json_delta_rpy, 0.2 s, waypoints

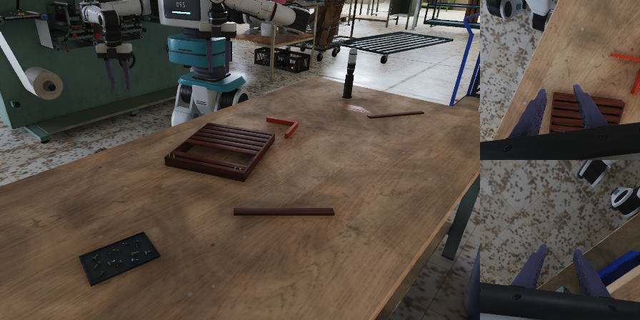R 462 -82 127, -3 -2 -100, -52 86 0, 52. L 319 314 218, 0 0 -100, -44 90 0, 51. Base. Camera 1430 1106 559, -75 -47 -47, -53 85 0

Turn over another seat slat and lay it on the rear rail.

{"right": {"position": {"x": 1.8, "y": 7.0, "z": -0.1}, "rotation": {"roll": 0.0, "pitch": -0.1, "yaw": 1.0}}, "left": {"position": {"x": -5.0, "y": 5.1, "z": 0.0}, "rotation": {"roll": 0.0, "pitch": 0.1, "yaw": 1.1}}, "base": {"forward": 0.1, "left": 0.0, "turn_left": 6.0}}
